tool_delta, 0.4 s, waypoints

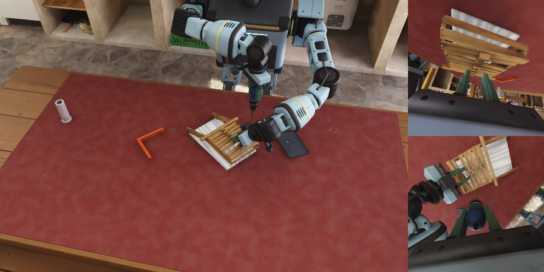R 165 947 1076, 0 100 0, -45 0 89, 36. L 100 1118 1015, -49 71 51, -73 0 -69, 27. Base. Camera 1241, -2 74 67, 100 3 0

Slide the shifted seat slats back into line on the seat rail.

R500500499500500500490 L517501490495500496503 B500500500
